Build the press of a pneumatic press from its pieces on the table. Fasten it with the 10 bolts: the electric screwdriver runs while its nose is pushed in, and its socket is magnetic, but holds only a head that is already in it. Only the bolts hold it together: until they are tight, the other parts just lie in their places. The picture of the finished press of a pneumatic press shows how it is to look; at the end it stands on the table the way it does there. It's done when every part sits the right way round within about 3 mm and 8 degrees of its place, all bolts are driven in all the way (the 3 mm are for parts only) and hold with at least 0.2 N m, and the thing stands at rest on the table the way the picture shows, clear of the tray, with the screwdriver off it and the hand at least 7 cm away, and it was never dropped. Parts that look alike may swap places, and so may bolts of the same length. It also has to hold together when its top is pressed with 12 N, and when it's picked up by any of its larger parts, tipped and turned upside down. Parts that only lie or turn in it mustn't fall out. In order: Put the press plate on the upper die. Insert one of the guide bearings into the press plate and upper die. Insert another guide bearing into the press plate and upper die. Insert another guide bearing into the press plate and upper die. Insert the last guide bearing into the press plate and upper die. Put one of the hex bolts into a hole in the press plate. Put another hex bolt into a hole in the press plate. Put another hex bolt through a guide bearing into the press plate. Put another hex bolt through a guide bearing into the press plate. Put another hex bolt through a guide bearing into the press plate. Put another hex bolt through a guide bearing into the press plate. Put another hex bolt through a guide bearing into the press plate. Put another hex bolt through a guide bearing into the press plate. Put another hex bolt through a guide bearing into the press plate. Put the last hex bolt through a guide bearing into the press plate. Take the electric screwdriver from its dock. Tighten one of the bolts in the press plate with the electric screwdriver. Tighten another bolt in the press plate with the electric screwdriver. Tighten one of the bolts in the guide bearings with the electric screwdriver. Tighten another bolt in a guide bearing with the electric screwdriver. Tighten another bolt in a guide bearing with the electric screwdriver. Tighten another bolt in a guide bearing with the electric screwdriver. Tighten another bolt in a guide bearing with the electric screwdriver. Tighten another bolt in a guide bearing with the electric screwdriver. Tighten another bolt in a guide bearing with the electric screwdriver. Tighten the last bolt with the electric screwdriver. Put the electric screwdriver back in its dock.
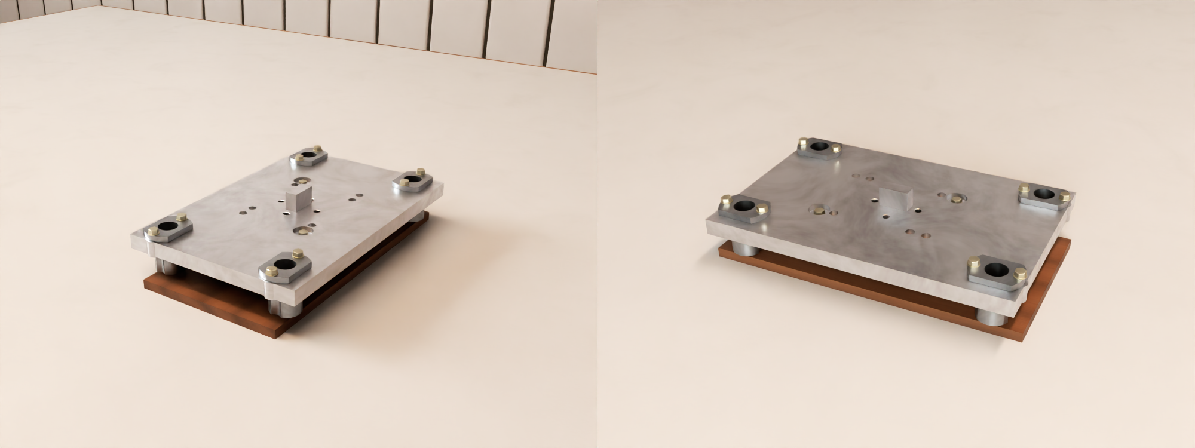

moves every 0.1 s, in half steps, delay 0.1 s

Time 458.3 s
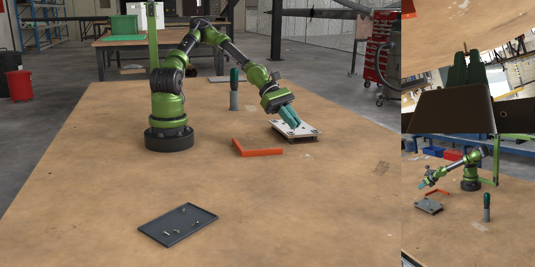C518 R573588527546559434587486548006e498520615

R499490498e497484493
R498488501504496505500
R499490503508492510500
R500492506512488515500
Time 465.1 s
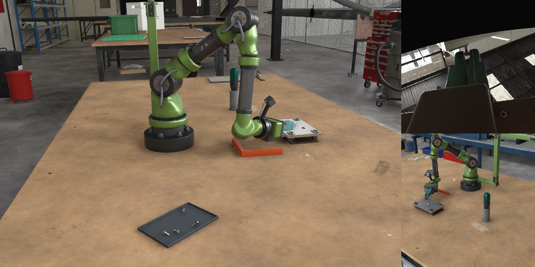C518 R574596553577516562437500578006e530510532

hold
hold
R500502500
hold
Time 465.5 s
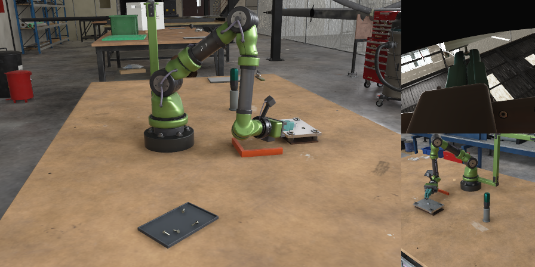C518 R574596553577516562437500578006e530510532

R501502497
R501504497
R500504500
R498502501
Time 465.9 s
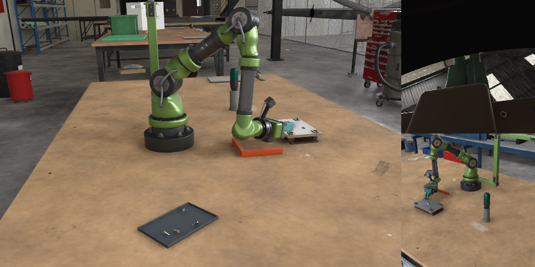C518 R574596553577516562437500578006e531510532

hold
hold
R500502500
hold
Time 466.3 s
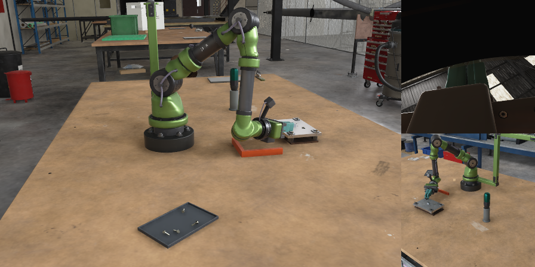C518 R574597553577516562438500578006e531511532

R500502500
hold
hold
hold
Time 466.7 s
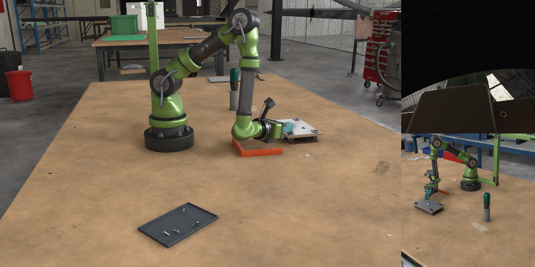C518 R574597553577516562438500578006e531511531

hold
hold
hold
R500500500500500500506
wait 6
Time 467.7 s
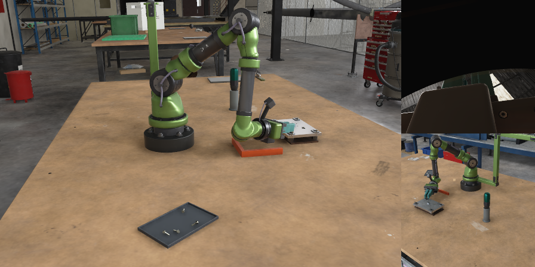C518 R574597553577516562438500578012e531511531

hold
hold
hold
hold
